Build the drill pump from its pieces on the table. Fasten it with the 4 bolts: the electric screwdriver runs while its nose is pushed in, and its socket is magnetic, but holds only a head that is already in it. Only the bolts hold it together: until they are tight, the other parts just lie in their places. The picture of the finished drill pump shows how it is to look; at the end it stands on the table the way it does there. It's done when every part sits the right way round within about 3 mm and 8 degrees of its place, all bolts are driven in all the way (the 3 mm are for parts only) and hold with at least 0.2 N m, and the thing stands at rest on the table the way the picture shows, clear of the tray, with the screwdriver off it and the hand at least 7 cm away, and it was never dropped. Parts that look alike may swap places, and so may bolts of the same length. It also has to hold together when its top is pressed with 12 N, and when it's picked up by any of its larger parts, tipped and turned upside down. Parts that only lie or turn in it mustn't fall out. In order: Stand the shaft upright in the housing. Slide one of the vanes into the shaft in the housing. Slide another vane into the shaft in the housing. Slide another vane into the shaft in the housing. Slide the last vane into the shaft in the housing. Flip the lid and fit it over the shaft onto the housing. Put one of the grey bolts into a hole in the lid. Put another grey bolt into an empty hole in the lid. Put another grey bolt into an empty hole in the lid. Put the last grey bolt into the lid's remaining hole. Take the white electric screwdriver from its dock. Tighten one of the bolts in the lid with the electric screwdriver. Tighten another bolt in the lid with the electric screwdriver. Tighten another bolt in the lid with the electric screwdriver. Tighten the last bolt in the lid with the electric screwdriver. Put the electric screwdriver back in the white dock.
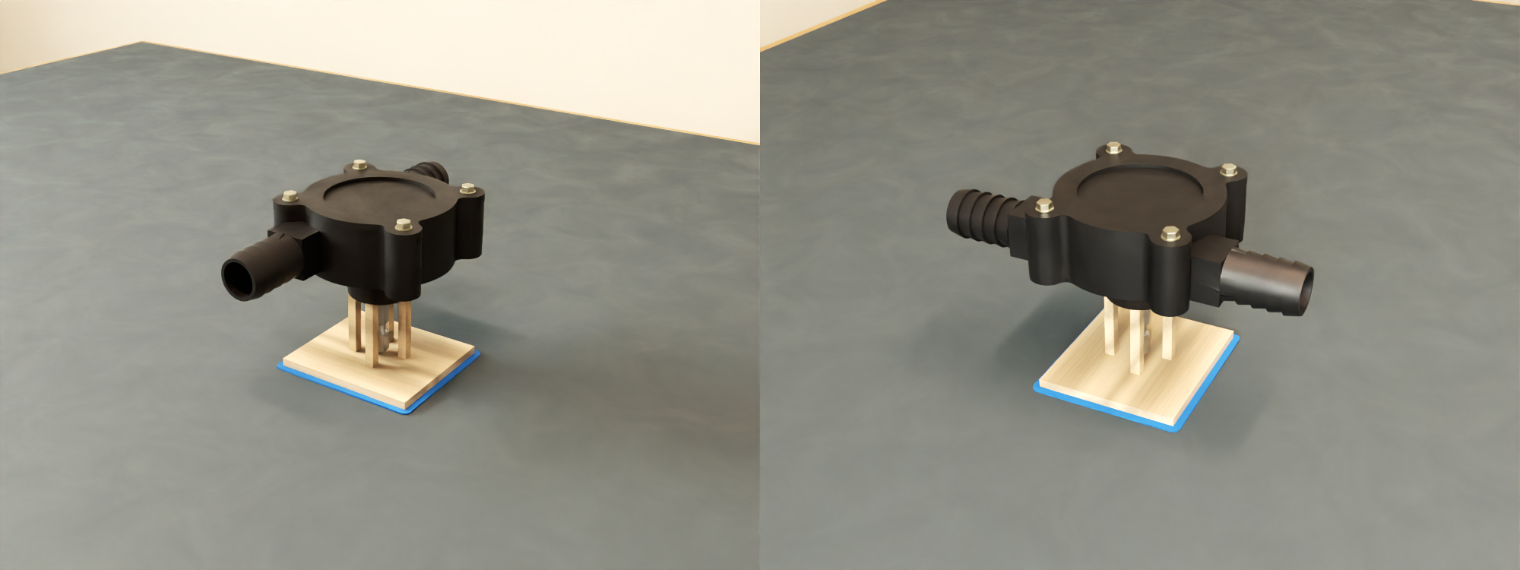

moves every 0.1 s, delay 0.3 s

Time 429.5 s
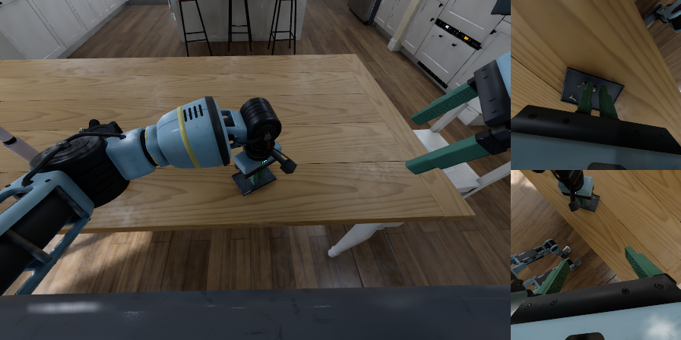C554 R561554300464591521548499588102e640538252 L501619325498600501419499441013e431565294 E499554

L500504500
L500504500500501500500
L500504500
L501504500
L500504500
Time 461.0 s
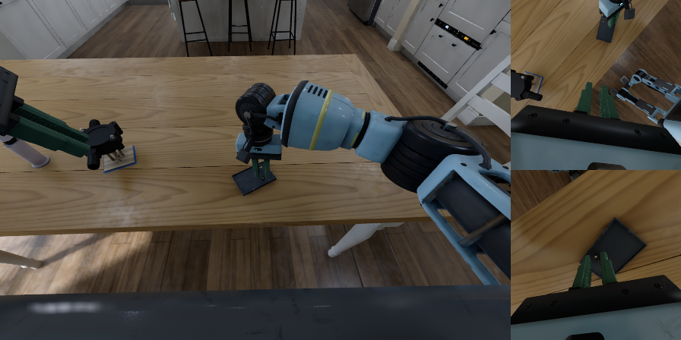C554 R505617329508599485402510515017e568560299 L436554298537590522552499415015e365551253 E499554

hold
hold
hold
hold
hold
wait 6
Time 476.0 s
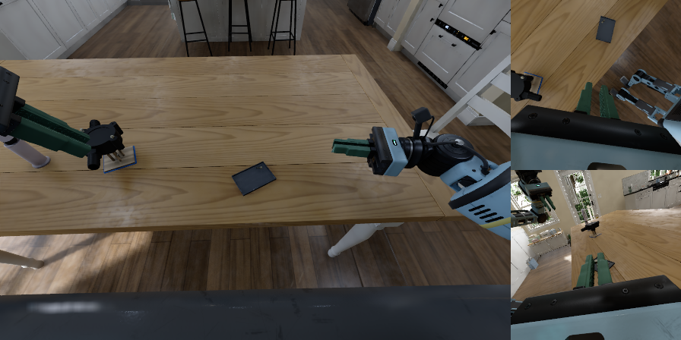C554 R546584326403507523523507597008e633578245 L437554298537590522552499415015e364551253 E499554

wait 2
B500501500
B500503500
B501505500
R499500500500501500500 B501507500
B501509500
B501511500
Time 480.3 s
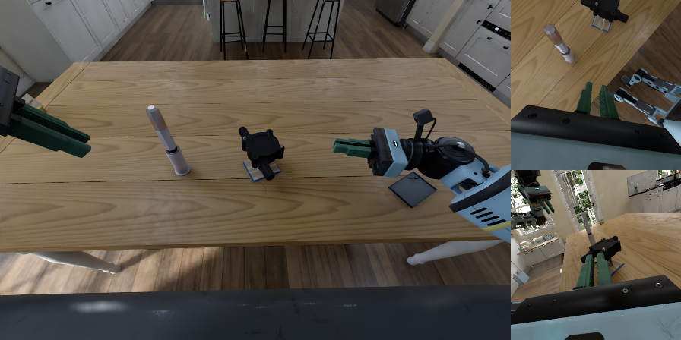C554 R545583328403507523524507597008e632577246 L435553299537590522552499415015e363550254 E499554

B503531500
B503530501
B503528501
B503526500
B503525500
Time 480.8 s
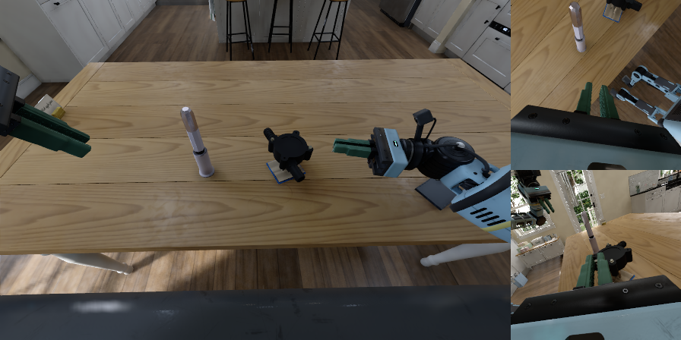C554 R545583328403507524525507597008e632577246 L435553301537590521551499414015e363550257 E499554

B502523500
B502521501
B502519501
B502518500
B501516500
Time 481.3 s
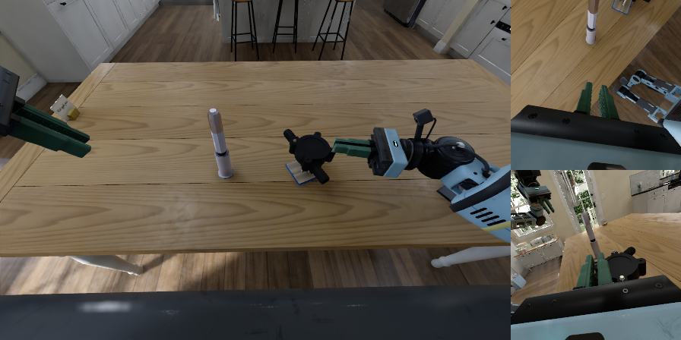C554 R545583330403507524525507597008e631577247 L435553302537590521551499414015e362550257 E499554

B501513500
B501511500
B501509500
B501507500
B500505500
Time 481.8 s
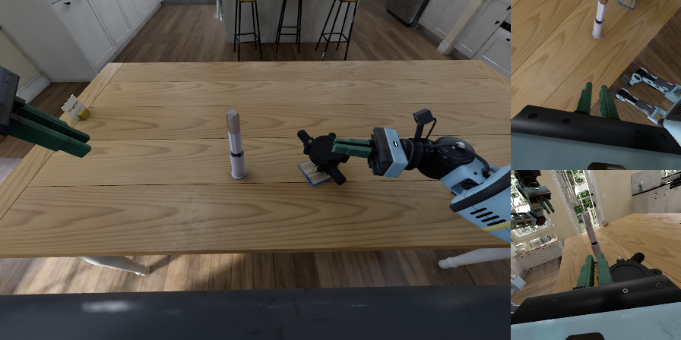C554 R546583328403507524525507597008e632578246 L436554300537590521551499414015e363550256 E499554

B500503500
hold
hold
hold
hold
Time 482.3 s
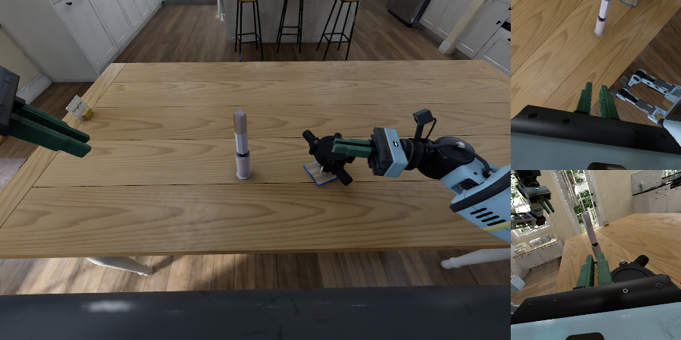C554 R546582327403507524524507597008e633576245 L436552299537590521552499414015e364549255 E499554

hold
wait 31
R501503500
R503506500500501500500
R503508501
R503510501500501500500
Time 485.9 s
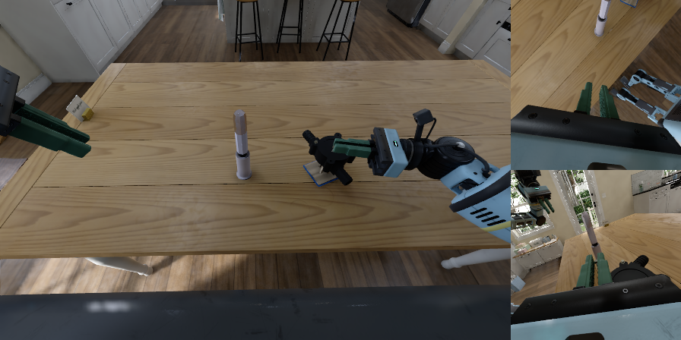C553 R544582332403507525526507596008e630576249 L434552306537590521550499414015e361549262 E499554

R502510500
R502509500500501500500
R501506500
R500504500
hold
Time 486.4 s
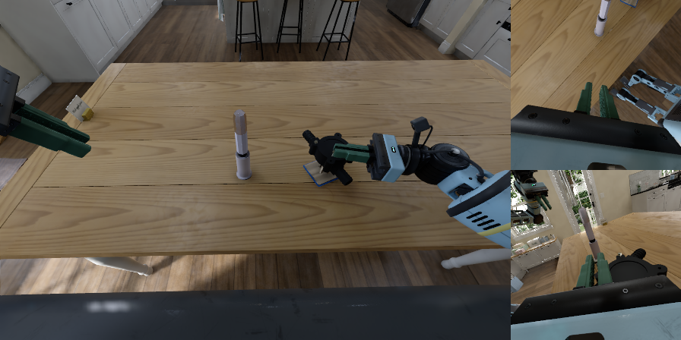C554 R548587328404507526526507596008e633578244 L437552300537590521552499414015e364549255 E499554

hold
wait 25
R499502498501500500500
R499504497502500499500
R500504498502500499500
R500503498502500500500
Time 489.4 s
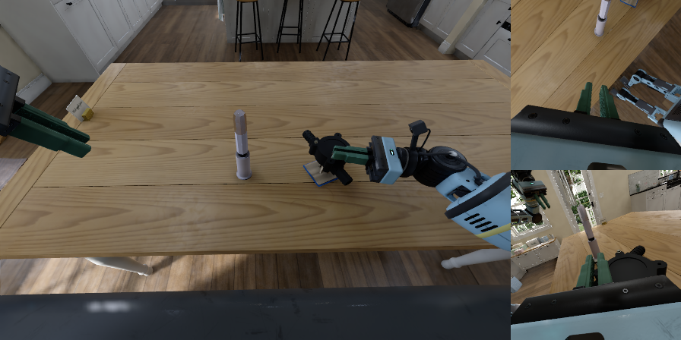C553 R546588332404507527528507596008e629579247 L434552306537590521550499414015e361549262 E499554

R500503499
R500503500
R500502500
R499502500
R500502499
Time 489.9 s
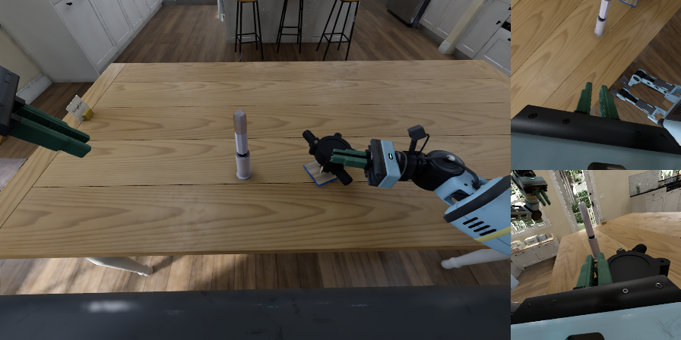C553 R546590331404506528528504596008e629580246 L434552306537590521550499414015e361549262 E499554

hold
R501501499
R501501500
R500502500
R500502500
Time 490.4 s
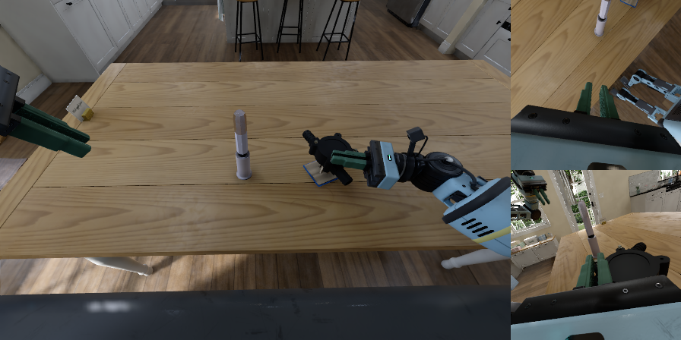C554 R548591327404506526527504596008e632580242 L437552300537590521552499414015e364549255 E499554

R500502500
hold
R499501500
R499502500
hold
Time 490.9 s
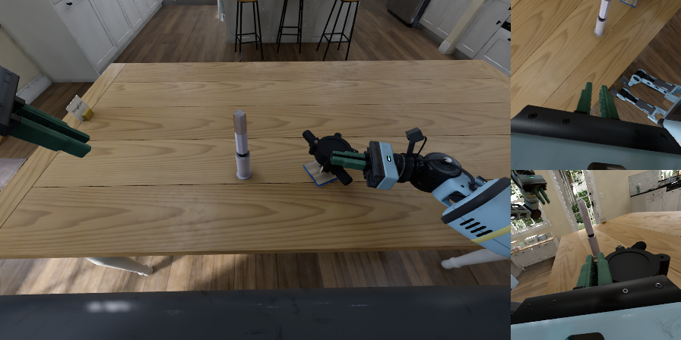C553 R546592331404506528528504596008e628581246 L434552306537590521550499414015e361549262 E499554

R500502499
hold
hold
hold
hold
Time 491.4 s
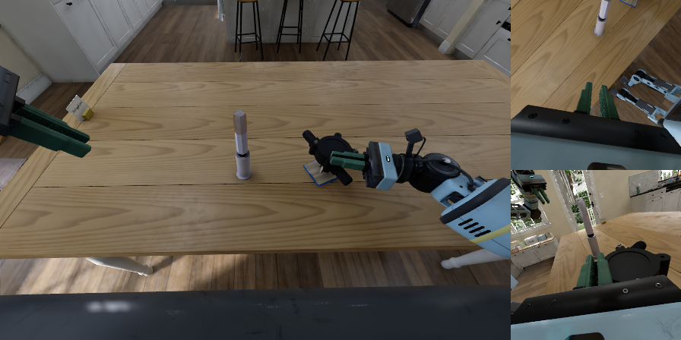C553 R546592331404506528528504596008e628581246 L434552306537590521550499414015e361549262 E499554

R500502499500500499514
R500502499500500499507
hold
hold
hold
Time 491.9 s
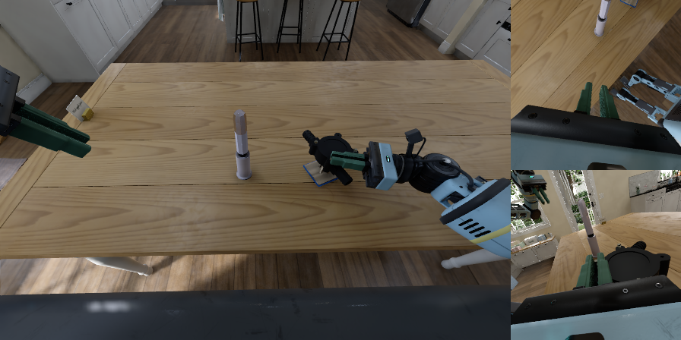C553 R546593331404506528528503596014e628581246 L434552306537590521550499414015e361549262 E499554

R500499500
R500497500
R500495501
R500493501
R500493500
R500492500
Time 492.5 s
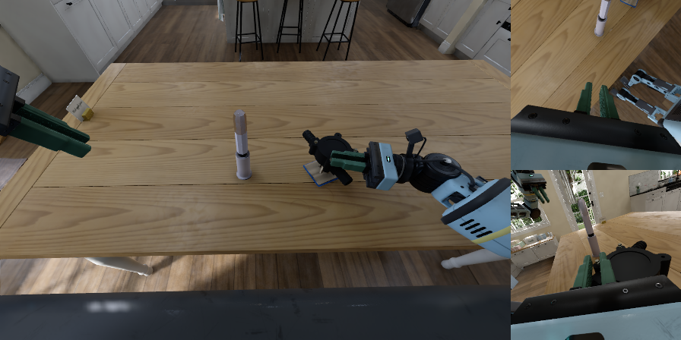C553 R546592331404507528528503596015e628580246 L434552306537590521550499414015e361549262 E499554

R500493500
R499496500
hold
R500500500
hold
